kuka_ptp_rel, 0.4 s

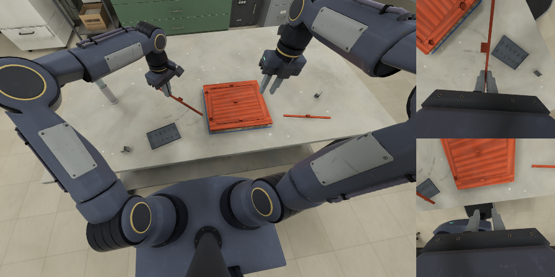R joints -8 6 -8 94 -13 84 8, 387 -269 291, -6 12 -99, -9 -99 -11, 27. L joints 3 45 39 78 -44 81 -92, 524 81 190, 0 1 -100, -70 71 1, 4. Torso joints 455. Base. Camera 34 -11 689, 45 -7 -89, -16 -99 0

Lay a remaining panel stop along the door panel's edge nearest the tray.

R: PTP_REL {A1 4.47, A2 16.50, A3 -0.70, A4 -10.72, A5 20.41, A6 5.44, A7 8.53}
R: GRIP(30.8)
L: PTP_REL {A1 6.40, A2 -1.38, A3 1.86, A4 -0.07, A5 -1.00, A6 0.57, A7 -17.96}
L: GRIP(0.0)
